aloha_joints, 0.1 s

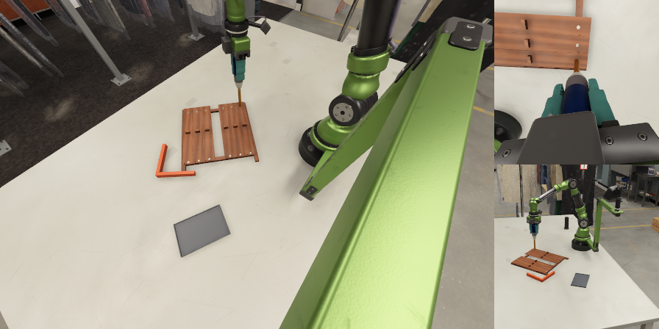R joints 13 15 16 106 -22 70 -76, 386 5 162, 0 3 -100, 86 -50 -1, 34. Camera 19 448 528, 28 -38 -88, -80 -59 0
[0.234, 0.253, 0.272, 1.848, -0.389, 1.225, -1.334, 0.36]

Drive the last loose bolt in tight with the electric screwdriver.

[0.233, 0.255, 0.271, 1.857, -0.385, 1.206, -1.325, 0.01]
